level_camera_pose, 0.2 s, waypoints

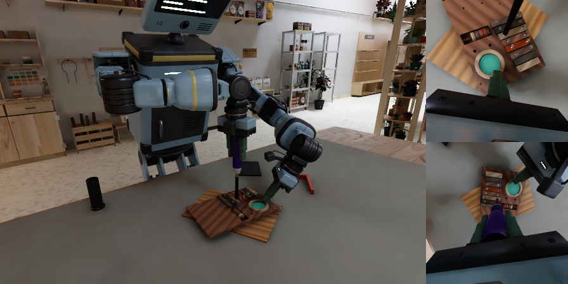R 67 276 705, 2 100 2, 77 0 -64, 34. L 162 429 693, -53 84 6, 12 1 99, 0. Base. Camera 472, -1 31 95, 100 3 0
R517569426502600502577500436034 L541607423447584506512501599000 B500500500

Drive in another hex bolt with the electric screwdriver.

R517570426502600502577500436020 L541609424447585507512499599000
